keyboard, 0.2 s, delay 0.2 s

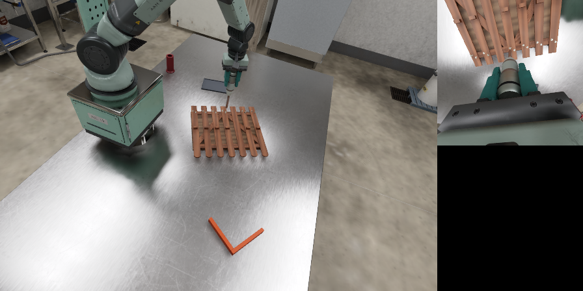R 125 586 864, 0 100 1, -99 0 -10, 33. Camera 773, 9 75 65, 99 -12 0

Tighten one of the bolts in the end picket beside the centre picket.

> f10 s1 x10
